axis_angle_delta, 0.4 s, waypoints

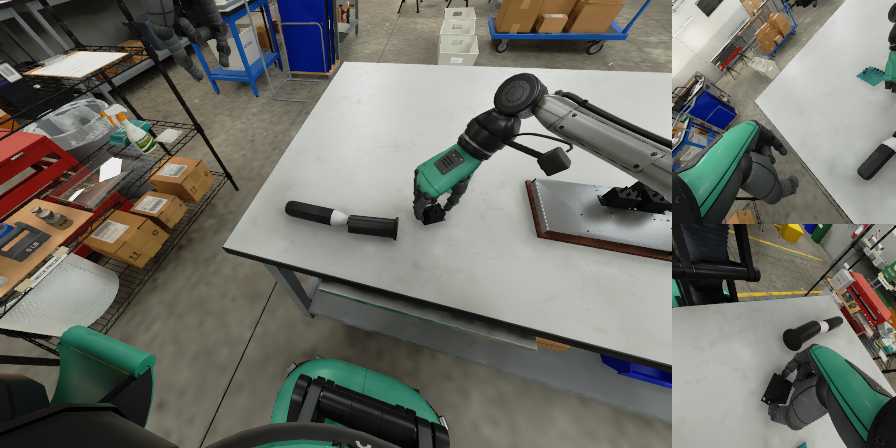R 519 -62 25, 7 -12 -99, -50 85 -14, 28, tips 15 17 124, 15 76 125, 6 44 74, -10 40 66, -21 39 59. L 504 324 287, 0 0 -100, -96 27 0, 21, tips 15 -22 124, 15 -72 126, 6 -44 74, -10 -41 66, -22 -39 59. Base. Head 17 41. Camera 190 25 408, 53 22 -82, 28 -96 -8

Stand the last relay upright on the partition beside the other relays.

right position: 0.0 -0.1 0.1; rotation: -0.18 -0.19 -0.96 0.4; gripper: 1.7; thumb: 0.0 0.8 0.0; index: 0.0 -0.7 0.0; middle: 0.0 0.0 0.0; ring: 0.0 0.0 0.0; little: 0.0 0.0 0.0
left position: 0.1 -0.1 -0.1; rotation: 0.72 -0.04 -0.69 0.4; gripper: 2.1; thumb: 0.1 0.0 0.0; index: 0.0 0.0 0.0; middle: 0.0 0.0 0.0; ring: 0.0 0.0 -0.1; little: 0.0 0.0 0.0
base: 0.0 0.0 0.0
